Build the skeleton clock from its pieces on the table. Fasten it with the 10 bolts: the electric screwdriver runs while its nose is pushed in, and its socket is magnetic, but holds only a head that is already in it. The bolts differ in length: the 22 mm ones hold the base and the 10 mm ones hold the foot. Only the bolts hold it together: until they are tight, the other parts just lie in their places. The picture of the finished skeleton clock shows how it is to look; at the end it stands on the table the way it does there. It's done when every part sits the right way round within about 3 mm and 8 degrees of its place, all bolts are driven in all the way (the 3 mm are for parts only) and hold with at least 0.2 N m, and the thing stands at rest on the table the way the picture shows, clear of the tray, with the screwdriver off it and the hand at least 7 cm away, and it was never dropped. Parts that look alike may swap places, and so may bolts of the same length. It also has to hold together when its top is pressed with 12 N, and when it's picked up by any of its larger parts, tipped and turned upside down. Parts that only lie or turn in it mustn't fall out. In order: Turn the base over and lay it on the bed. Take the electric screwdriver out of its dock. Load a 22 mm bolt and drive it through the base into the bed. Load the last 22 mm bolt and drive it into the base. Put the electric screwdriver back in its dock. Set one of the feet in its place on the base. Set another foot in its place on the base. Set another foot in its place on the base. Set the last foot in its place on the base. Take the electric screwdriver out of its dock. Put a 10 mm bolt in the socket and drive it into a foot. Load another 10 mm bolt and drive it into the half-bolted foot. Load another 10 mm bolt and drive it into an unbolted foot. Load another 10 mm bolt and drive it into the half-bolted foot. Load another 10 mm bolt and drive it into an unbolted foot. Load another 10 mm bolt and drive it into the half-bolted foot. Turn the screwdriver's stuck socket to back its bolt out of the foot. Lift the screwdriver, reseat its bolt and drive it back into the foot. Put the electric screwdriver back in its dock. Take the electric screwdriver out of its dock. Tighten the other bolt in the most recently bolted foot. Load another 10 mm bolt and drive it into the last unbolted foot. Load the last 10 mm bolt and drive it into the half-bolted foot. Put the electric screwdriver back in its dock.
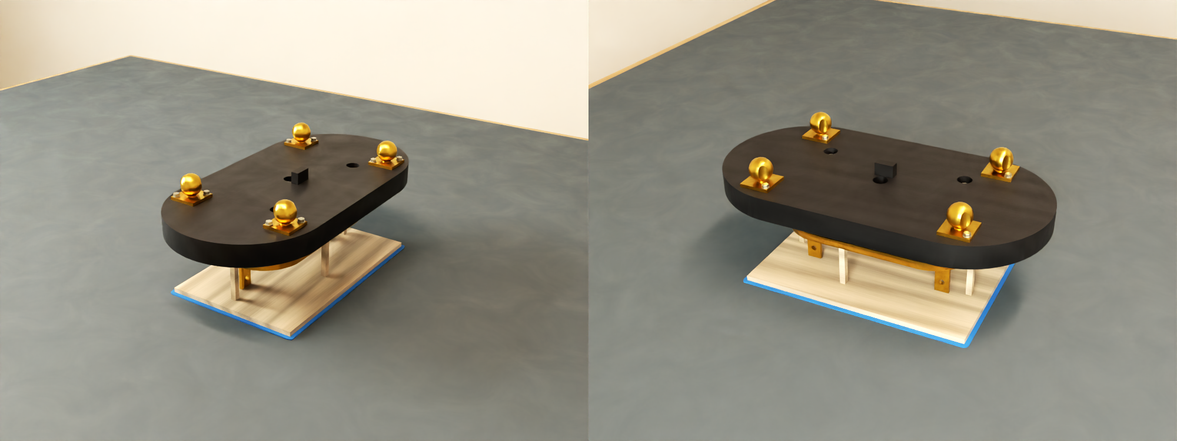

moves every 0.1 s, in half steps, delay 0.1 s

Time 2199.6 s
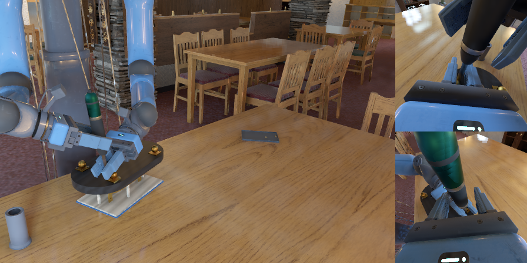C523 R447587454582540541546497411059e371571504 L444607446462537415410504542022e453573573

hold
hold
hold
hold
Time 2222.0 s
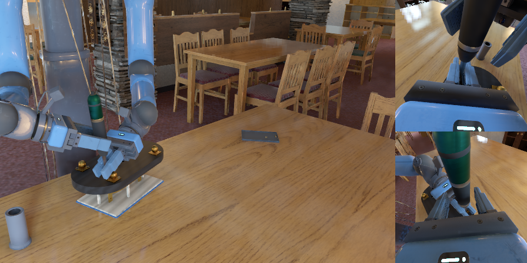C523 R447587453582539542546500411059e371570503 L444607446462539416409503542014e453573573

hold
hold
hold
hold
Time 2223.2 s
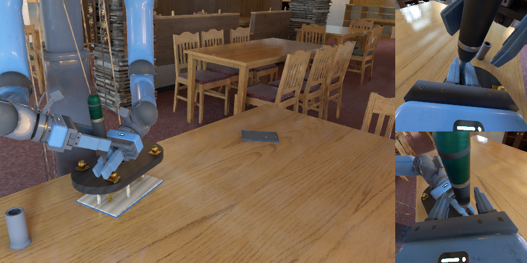C523 R447587453582539542546500411059e371570503 L444607446462539416409503542014e453573573

hold
hold
hold
hold
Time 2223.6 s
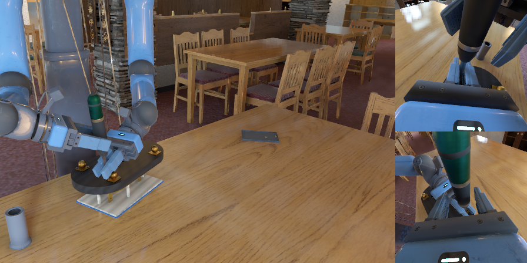C523 R447587453582539542546500411059e371570503 L444607446462539416409503542014e453573573

hold
hold
L497500496500500500514
L497500496500500500508
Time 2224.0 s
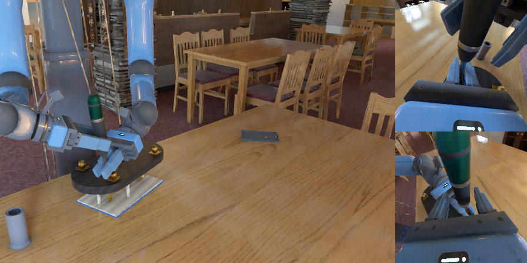C523 R447587453582539542546500411059e371570503 L444607446462539416409503542014e453573573

hold
hold
hold
hold
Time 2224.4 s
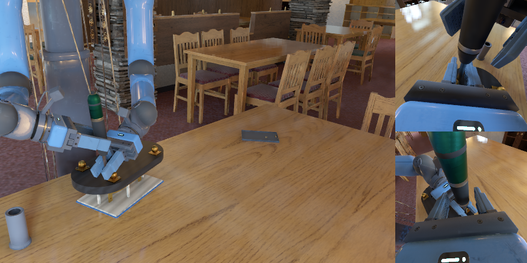C523 R447587453582538542546500411059e371570503 L443607446462539416409503542022e453573573

hold
hold
hold
hold
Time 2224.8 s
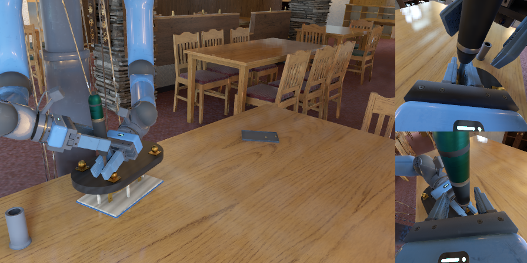C523 R447587453582538542546500411059e371570503 L443607446462539416409503542022e453573573

hold
hold
hold
hold
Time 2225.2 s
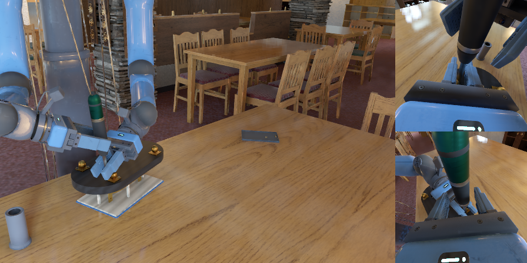C523 R447587453582538542546500411059e371570503 L443607446462539416409503542022e453573573

hold
hold
hold
hold
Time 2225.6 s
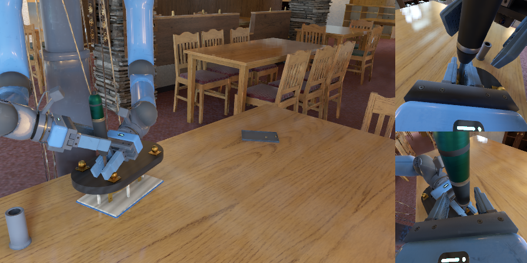C523 R447587453582538542546500411059e371570503 L443607446462539416409503542022e453573573

hold
hold
hold
hold
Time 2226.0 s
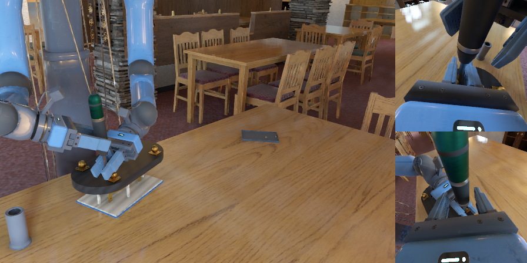C523 R447587453582538542546500411059e371570503 L443607446462539416409503542022e453573573

hold
hold
hold
hold
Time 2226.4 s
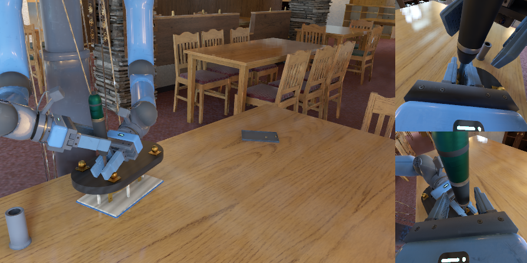C523 R447587453582538542546500411059e371570503 L443607446462539416409503542022e453573573

hold
hold
hold
hold
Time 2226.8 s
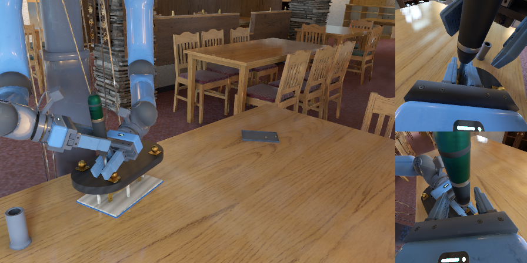C523 R447587453582538542546500411059e371570503 L443607446462539416409503542022e453573573

hold
hold
hold
hold
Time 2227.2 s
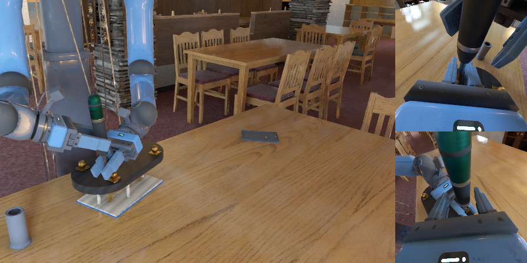C523 R447587453582538542546500411059e371570503 L443607446462539416409503542022e453573573

hold
hold
hold
hold
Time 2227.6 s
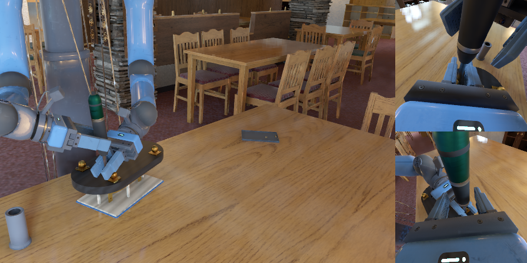C523 R447587453582538542546500411059e371570503 L443607446462539416409503542022e453573573

hold
hold
hold
hold
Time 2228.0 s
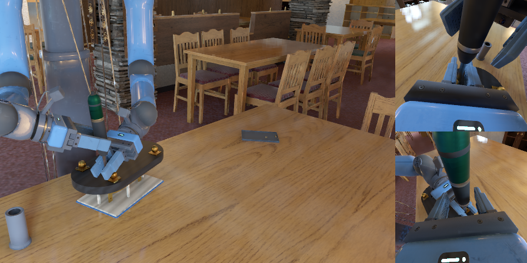C523 R447587453582538542546500411059e371570503 L443607446462539416409503542022e453573573

hold
hold
hold
hold
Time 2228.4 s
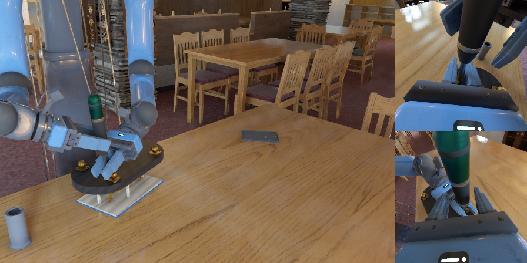C523 R447587453582538542546500411059e371570503 L443607446462539416409503542022e453573573

hold
hold
hold
hold
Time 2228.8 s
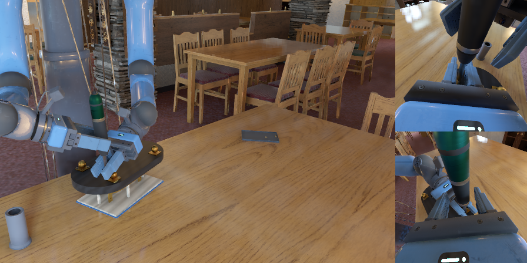C523 R447587453582538542546500411059e371570503 L443607446462539416409503542022e453573573

hold
hold
hold
hold
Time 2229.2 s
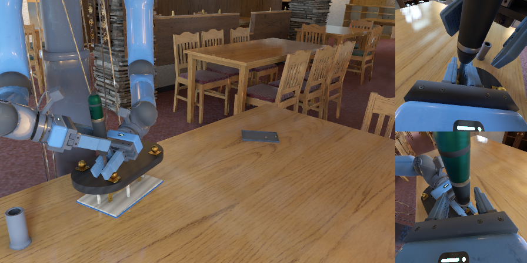C523 R447587453582538542546500411059e371570503 L443607446462539416409503542022e453573573

hold
hold
hold
hold
